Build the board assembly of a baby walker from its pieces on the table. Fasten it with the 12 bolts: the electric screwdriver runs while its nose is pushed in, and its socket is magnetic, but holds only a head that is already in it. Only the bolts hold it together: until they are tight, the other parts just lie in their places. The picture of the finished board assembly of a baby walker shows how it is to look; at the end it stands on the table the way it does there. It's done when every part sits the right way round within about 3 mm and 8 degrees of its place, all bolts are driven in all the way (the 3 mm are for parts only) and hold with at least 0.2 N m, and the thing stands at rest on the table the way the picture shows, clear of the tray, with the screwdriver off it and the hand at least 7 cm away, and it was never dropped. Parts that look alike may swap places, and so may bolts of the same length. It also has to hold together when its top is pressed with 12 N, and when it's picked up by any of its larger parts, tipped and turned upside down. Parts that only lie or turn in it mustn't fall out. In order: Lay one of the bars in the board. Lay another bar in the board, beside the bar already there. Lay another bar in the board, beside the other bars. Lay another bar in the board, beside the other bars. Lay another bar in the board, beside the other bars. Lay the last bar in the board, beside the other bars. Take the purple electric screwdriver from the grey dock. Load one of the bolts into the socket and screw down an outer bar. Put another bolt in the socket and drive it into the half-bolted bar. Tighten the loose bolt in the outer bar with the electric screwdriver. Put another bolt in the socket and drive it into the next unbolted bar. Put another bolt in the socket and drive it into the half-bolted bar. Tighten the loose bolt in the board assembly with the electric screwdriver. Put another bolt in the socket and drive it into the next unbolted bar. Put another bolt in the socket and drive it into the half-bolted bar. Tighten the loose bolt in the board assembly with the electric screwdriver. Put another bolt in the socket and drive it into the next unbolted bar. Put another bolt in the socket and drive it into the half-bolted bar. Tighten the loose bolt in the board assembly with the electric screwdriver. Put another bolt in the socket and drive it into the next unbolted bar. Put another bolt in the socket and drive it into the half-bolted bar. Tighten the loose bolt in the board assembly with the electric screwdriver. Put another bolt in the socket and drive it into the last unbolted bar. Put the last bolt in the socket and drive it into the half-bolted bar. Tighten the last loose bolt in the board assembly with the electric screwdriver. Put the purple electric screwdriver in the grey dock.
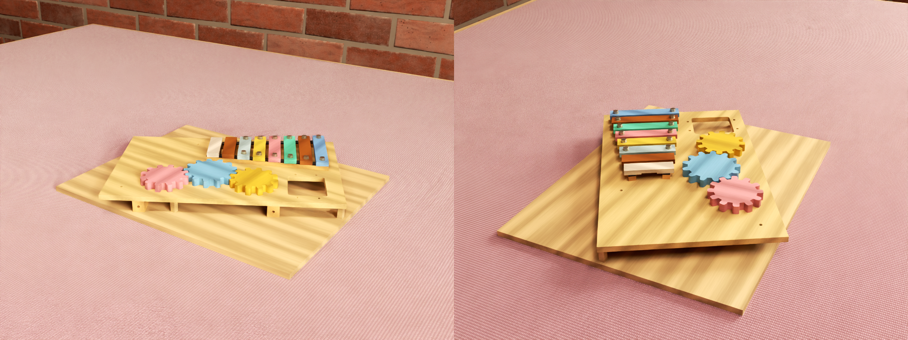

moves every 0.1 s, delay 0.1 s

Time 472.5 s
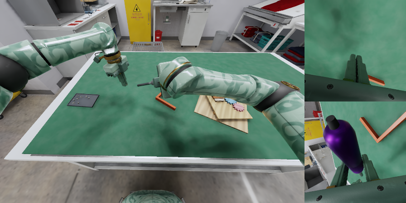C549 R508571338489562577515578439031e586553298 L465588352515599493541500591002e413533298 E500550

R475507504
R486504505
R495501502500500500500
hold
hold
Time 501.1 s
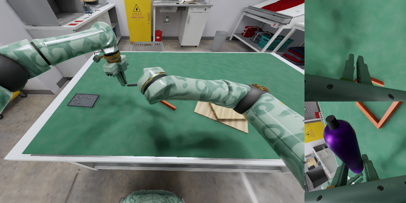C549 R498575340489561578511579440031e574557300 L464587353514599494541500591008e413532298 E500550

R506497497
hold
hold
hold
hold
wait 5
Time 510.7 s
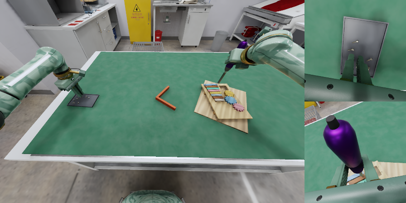C549 R601567373518563576597501476031e625549269 L398606351503600499482500402008e388556280 E500550

hold
hold
hold
hold
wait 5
R500500497 L498504501500501500500
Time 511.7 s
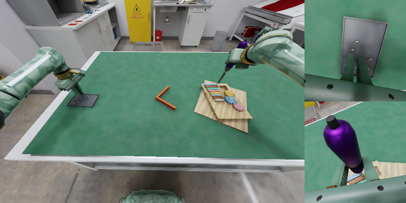C549 R601567373518563576597501476031e625549269 L398606351503600499482500402008e388556280 E500550

R501501495 L496509502500502500500
R501502496 L497511501
R501501498 L498510501
R500500499 L499509500
L500507498
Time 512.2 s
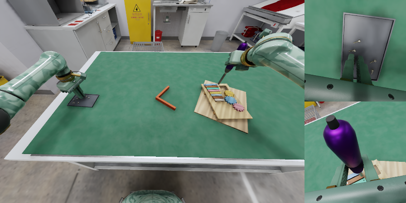C549 R602568372518563576597501476031e626549268 L396612352503600499480500402008e389558281 E500550

L501504498
L500502499
hold
L500502499500501500497
hold
L500502499500500500497
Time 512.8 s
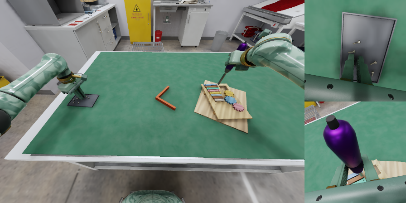C549 R602569372518563576597501476031e626549268 L396613352503600500480500402002e389559280 E500550

hold
hold
hold
hold
hold
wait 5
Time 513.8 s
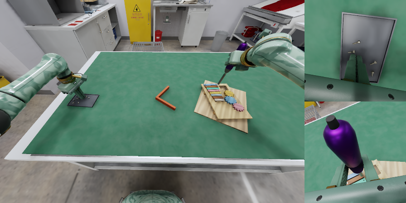C549 R602569372518563576597501476031e626549268 L396613352503600500480500402002e389559280 E500550

hold
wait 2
R500499500
R500501500
R500501500
R500500500
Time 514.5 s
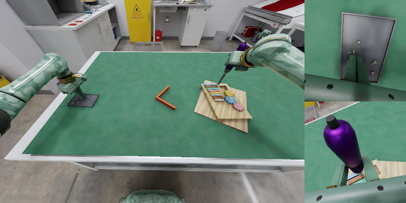C549 R602569372518563576597501476031e626549268 L396613352503600500480500402002e389559280 E500550

R499499500
R498499500
R498499499
R499499498
R501499498
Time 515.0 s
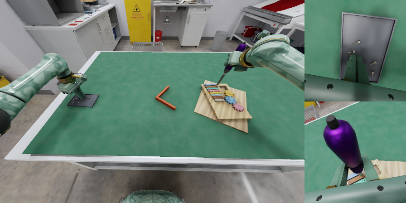C549 R601570372518563576597501476031e625550268 L396613352503600500480500402002e389559280 E500550

R502498499
R501498500
R499499501
hold
hold
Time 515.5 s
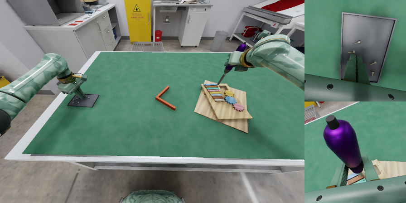C549 R602570372518563576597501476031e625550268 L396613352503600500480500402002e389559280 E500550

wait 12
R500499499 L500500499
R500501498 L500490499
R499503498 L501477500500499500500
R499504497 L505470501500494500500
R500504497 L509472501499488501500
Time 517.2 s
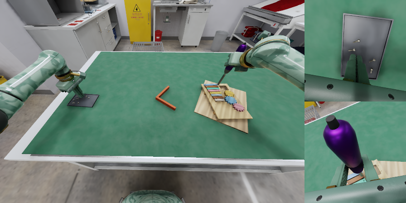C549 R602570372519562576597501476031e626550267 L397606352503600500482501402002e388556281 E500550

R501501499 L512481500499484501500
R501499500 L513489498500482501500
R499499501 L514493498500482501500
R498499501500500499500 L515494500500481501500
R499499499 L515494500500481501500
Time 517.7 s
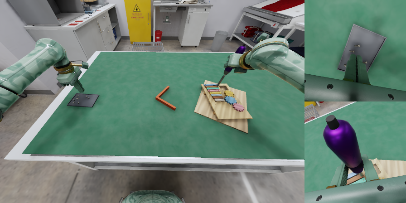C549 R602572372518563576597501476031e626550268 L404599352500600500513500401002e389552282 E500550

R499498497 L515494499499482501500
R501498497 L515494499499482501500
R502498499 L515494499500481501500
R501498500 L514495498499482501500
R499498501 L514495498499482501500
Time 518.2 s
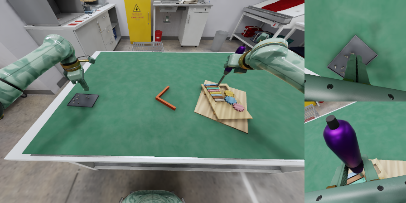C549 R602572371518563576597501476031e626550267 L412596352498600499548500412002e391549285 E500550

L515495498499481501500
R499498499 L515495498499481501500
R499499498 L515495499499482500500
R500501498 L514495499499482500500
R501501498 L515496499499481501500
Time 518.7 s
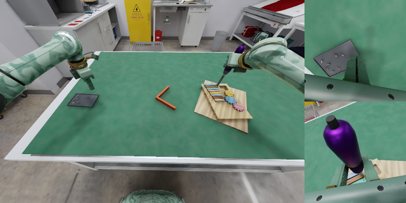C549 R601572372519563576597500476031e626550267 L421593352498600497575500434002e394546288 E500550

R501502498 L515496500499481501500
L515496500499482500500
R500503499 L515496499499482500500
L515496499499482501500
L515496500499481501500
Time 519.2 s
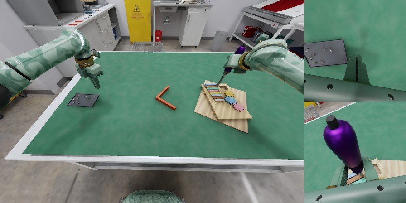C549 R602572371518562576597501476031e626551267 L428592352498600494592500462002e397543290 E500550

L515497501499481500500
R499503499 L515497500499482500500
L515496499499482500500
L515496498499481500500
L515496499498482499500
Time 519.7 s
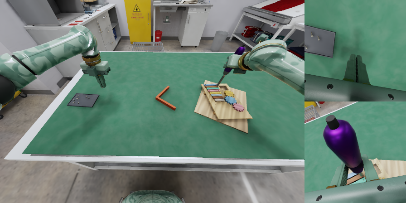C549 R602572371519562576597500476031e626551267 L436590352500600492600500497002e402539293 E500550

L515496500498482499500
L515497501499482500500
L516497500499481500500
L516497500499481499500
L516498500499482499500
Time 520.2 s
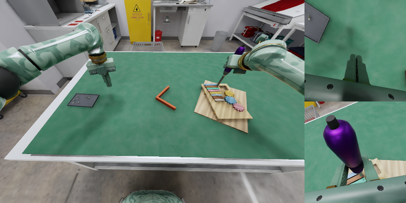C549 R601572371519562576597500476031e626551267 L446588352504599489593500536002e407536296 E500550

L517498501499482499500
L516498501499482499500
R500504499 L515498501499482499500
L515498500499481499500
L514498500499481499500
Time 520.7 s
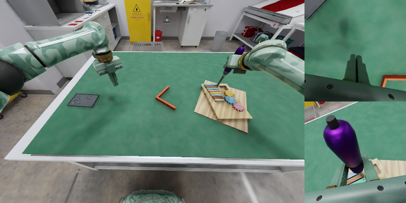C549 R602572371519562576597500476031e626551267 L454588353509599490577499563002e410534297 E500550

L514499500500482499500
L515499500500482499500
L515499500499482499500
L513500500499486499500
L509500500500490499500
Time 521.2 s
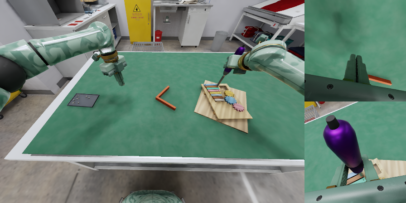C549 R602572371519562577597501476031e626551267 L463587353515599492548500588002e412532298 E500550

L505500500500494499500
hold
hold
hold
L500499500500500501500
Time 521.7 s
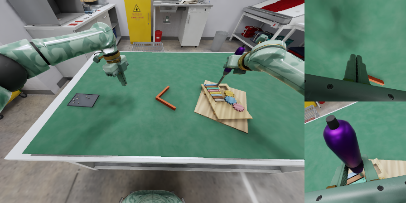C549 R602572371519562577597501476031e626551267 L464588353516598493541499591002e413532298 E500550

hold
hold
hold
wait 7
R500503500
R501504500
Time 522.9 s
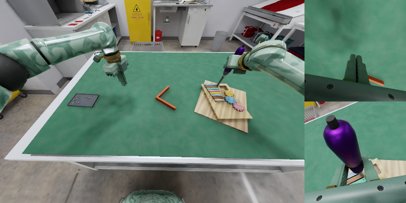C549 R602572371519562576597501476031e626551267 L464588353515599493541500591002e413532298 E500550

hold
hold
hold
hold
hold
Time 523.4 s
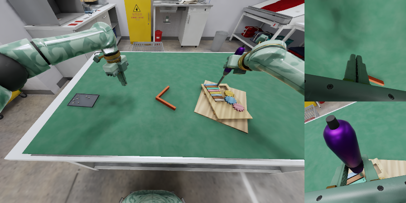C549 R602573371518562576597501476031e626551267 L464588353515599493541500591002e413532298 E500550

R500503499
hold
R500504499
hold
hold
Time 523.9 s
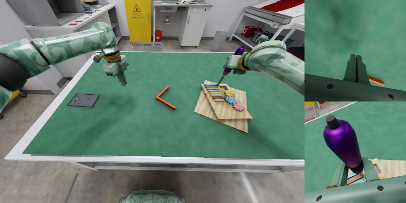C549 R602573371519562576597501476031e626551267 L464587353515599493541500591002e413532298 E500550

hold
R499504499
hold
hold
R500504500
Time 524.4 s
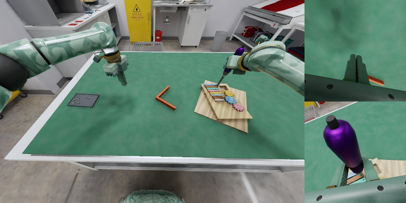C549 R601573371519562577597500476031e626551267 L464588353515599493541500591002e413532298 E500550

hold
hold
hold
hold
R500504499
